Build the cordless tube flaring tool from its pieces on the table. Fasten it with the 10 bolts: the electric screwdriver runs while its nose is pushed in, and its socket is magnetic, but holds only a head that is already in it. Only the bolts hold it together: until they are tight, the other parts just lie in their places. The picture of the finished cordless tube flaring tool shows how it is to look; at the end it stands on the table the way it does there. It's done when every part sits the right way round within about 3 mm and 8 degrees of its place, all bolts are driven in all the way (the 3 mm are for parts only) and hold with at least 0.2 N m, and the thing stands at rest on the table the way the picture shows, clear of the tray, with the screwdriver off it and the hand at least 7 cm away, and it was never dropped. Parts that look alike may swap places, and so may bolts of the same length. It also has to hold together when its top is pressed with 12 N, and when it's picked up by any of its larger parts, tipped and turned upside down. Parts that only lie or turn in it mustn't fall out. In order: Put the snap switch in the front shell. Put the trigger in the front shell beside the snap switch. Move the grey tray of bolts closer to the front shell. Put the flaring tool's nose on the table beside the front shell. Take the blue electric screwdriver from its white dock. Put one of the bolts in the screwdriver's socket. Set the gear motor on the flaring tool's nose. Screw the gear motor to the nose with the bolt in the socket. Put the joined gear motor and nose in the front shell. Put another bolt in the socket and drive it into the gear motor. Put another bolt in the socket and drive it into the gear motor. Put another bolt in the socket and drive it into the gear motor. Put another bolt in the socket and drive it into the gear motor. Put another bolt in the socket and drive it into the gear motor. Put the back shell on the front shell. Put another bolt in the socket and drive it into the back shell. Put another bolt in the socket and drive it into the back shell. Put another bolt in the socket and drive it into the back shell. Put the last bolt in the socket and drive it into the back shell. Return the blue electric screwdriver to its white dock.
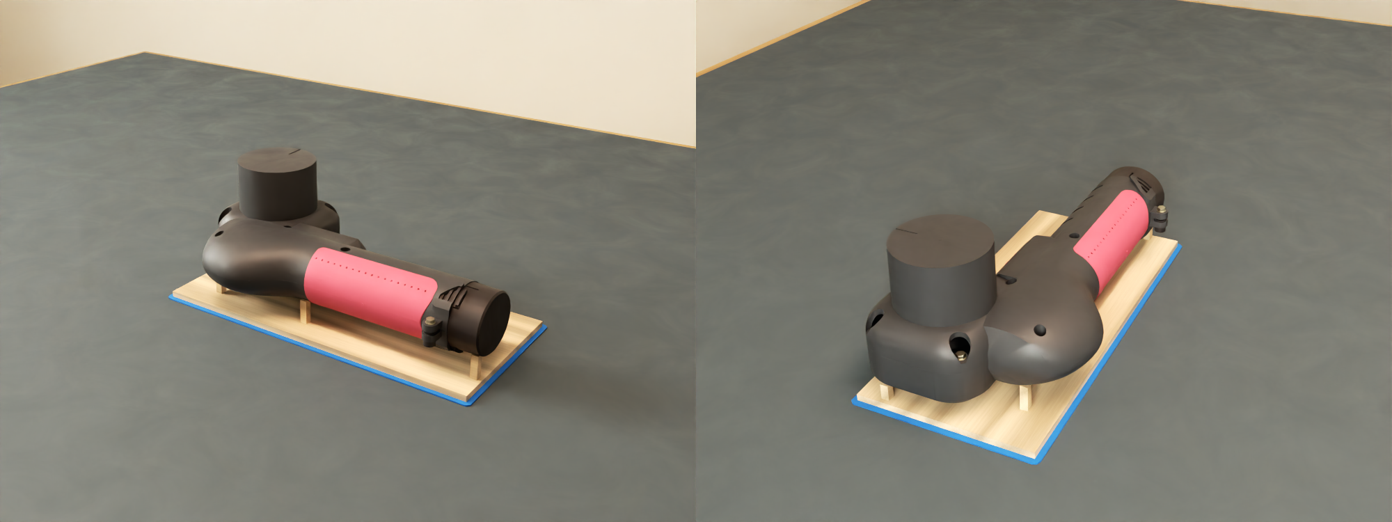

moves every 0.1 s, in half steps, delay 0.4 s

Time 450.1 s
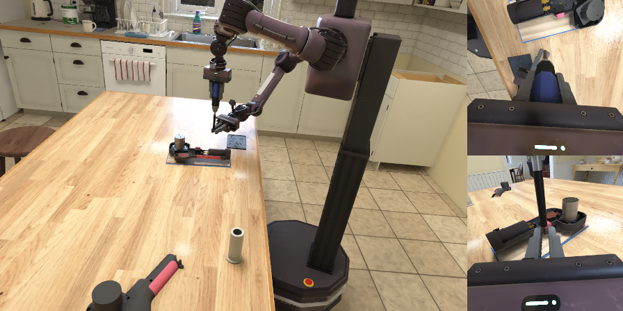C529 R492659588441514420419500559010e576588663 L492618588500600503404499529032e506527516

hold
hold
hold
hold
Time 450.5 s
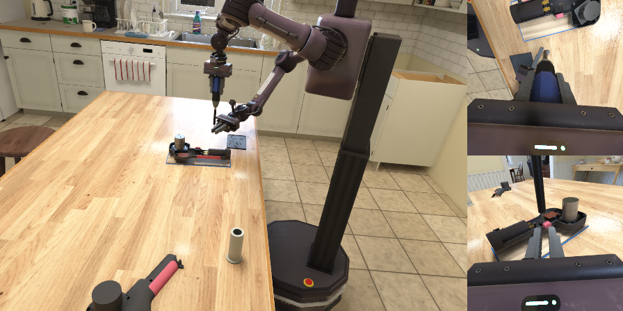C529 R492659588441514420419500559010e576588663 L492613588500600503404499529032e508521516

hold
L502496498
hold
hold
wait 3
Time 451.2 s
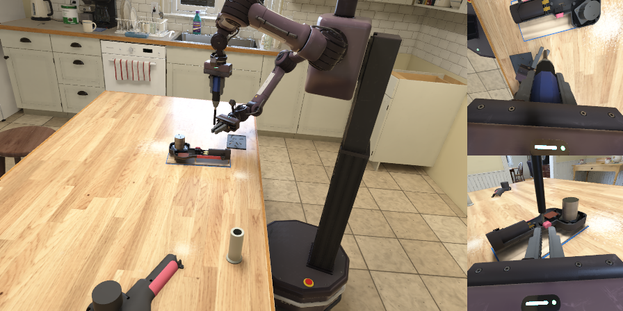C529 R492659588441514420419500559010e576588663 L492613588500600503404499529032e508521516

hold
hold
hold
hold
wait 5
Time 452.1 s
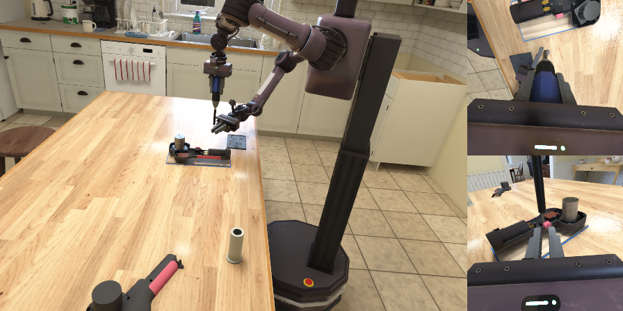C529 R492659588441514420419500559010e576588663 L492613588500600503404499529032e508521516

hold
hold
hold
hold
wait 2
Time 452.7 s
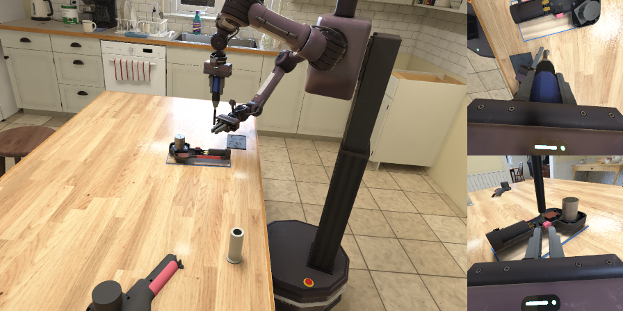C529 R492659588441514420419500559010e576588663 L492613588500600503404499529032e508521516

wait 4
R507496507 L493500493
R515496518 L479504485
R523500526508502488500 L457510475
R530506531519504468500e507440552 L437516465
R533510535526506455500e510424557 L423520457
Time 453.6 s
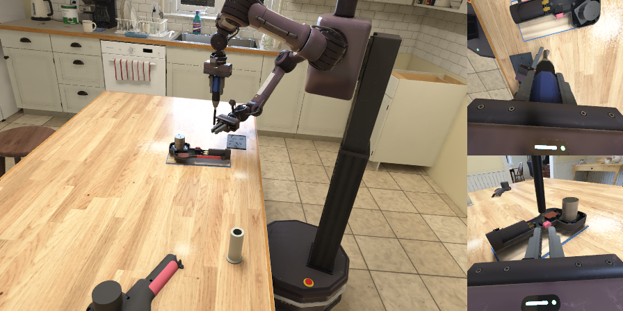C529 R492659588441514420419500559010e576588663 L492613588500600503404499529032e508521516

R537512534532508450500e510428547 L416522452500500500500
R537514534533510447500 L427528456
R537514536535514447500 L448536469
R539514538538516449500 L468538479
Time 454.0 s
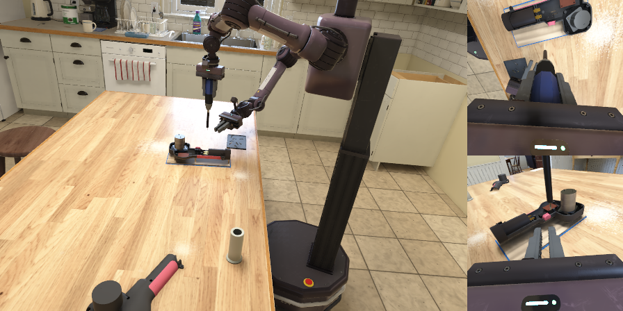C529 R496660593442526423421505561010e578581670 L482616583500600503404499529032e507523514

R540510542538518449500 L484534489
R540510542540522450500 L495522497
R540508540543522454500
R538506540543524456500
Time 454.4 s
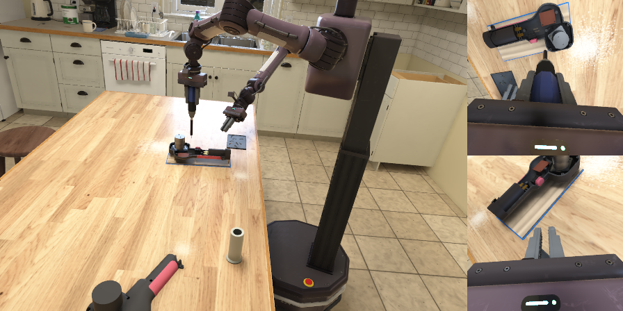C529 R504663601455564438431519570010e579565678 L466624574501600503404500529032e506527514

R538504540543526458500
R533516535539522467500
R525534524530516476500
R517540513518510485500
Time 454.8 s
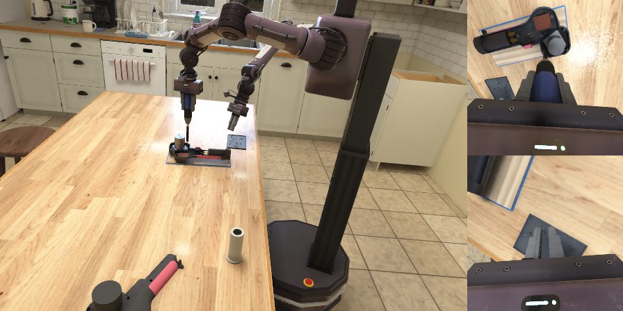C529 R512666611476592468450517585010e571555675 L464629573500600503404500529032e505531515

R507536505 L504496499
R502522502502500500500 L504496499
R504508497
R502500498
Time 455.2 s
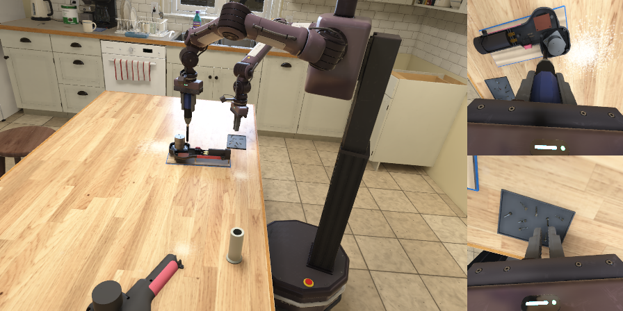C529 R519670619498600497468502595010e561554664 L464629573500600503404499529032e505531515

hold
hold
hold
hold
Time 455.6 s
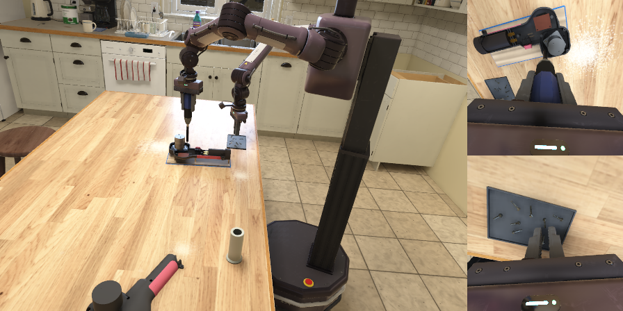C529 R520675619501600500469500595010e559557661 L464629573500600503404500529032e505531514

hold
hold
hold
hold
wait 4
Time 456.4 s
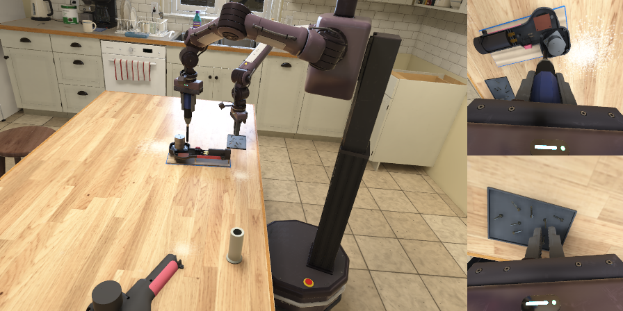C529 R520675619500600500469500595010e559557661 L464629573500600503404500529032e505531515

hold
hold
hold
hold
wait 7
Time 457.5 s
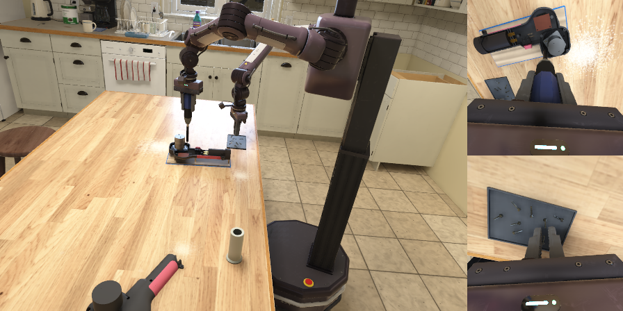C529 R520675619500600500469500595010e559557661 L464629573500600503404500529032e505531515

hold
hold
hold
hold
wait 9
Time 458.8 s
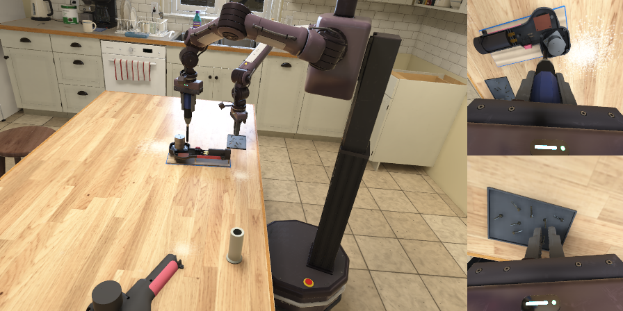C529 R520675619500600500469500595010e559557661 L464629573500600503404500529032e505531515

hold
hold
hold
hold
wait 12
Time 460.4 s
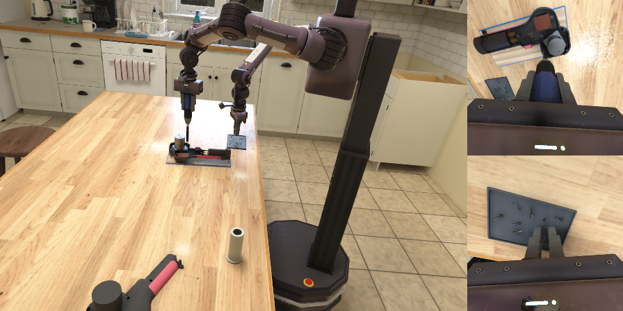C529 R520675619500600500469500595010e559557661 L464629573500600503404500529032e505531515

hold
hold
hold
hold
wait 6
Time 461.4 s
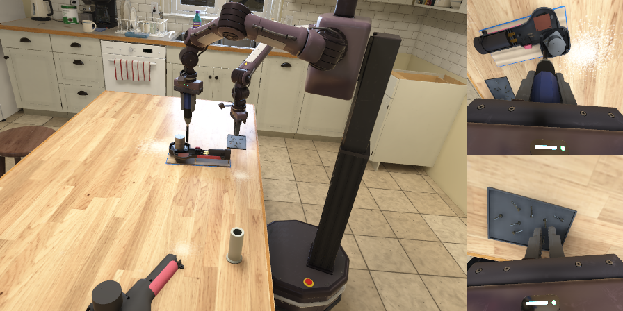C529 R520675619500600500469500595010e559557661 L464629573500600503404500529032e505531515

hold
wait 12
R504508499500504500500 L502502500
R504518499500506500500 L500510498e499506514
R502522500500506500500 L500512498
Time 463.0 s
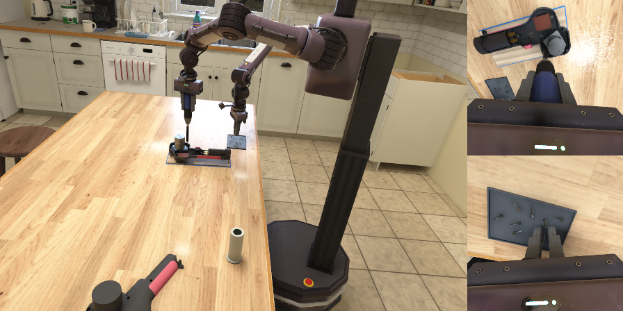C529 R520675619500600500469500595010e559557661 L464629573500600503404500529032e505531515

R502522500500506500500 L500508500
R504518501 L502504500
R504512501 L502498500
R502506500
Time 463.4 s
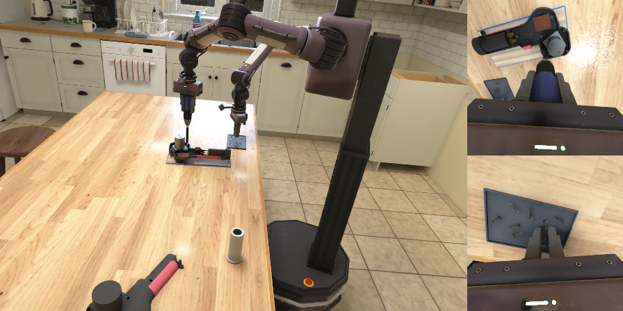C529 R520678619501600500472500596010e559559660 L463631572501600503404500529032e505531515

R502502500500500500490 L504498497
L506498497
L506498499
L505498503
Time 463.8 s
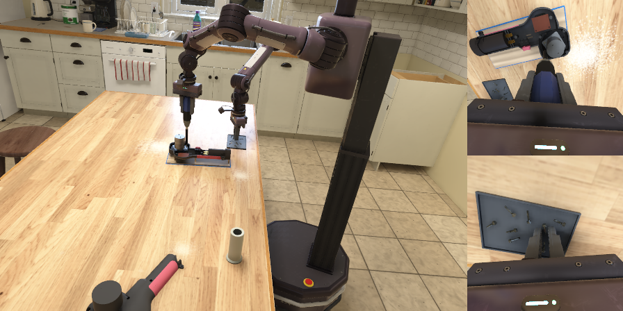C529 R520681619501600500474500597010e558561659 L463632572500600503404500529032e505532516

L503498506
L501498504
L500498500
L499496496
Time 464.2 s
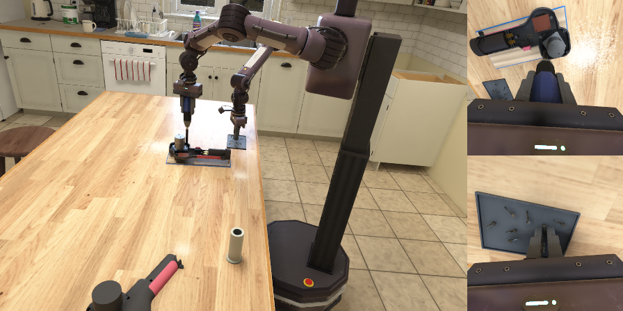C529 R520681619501600500474500597002e558562659 L463633572500600503404499529032e505532515

L499496494
L503496495
L508496497
L506496501
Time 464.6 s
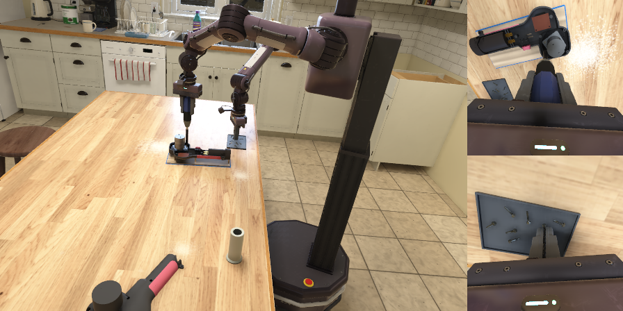C529 R520681619501600500474500597002e558562659 L463633573501600503404500529032e505532516

L507496503
L503496504
L500496502
L500498498
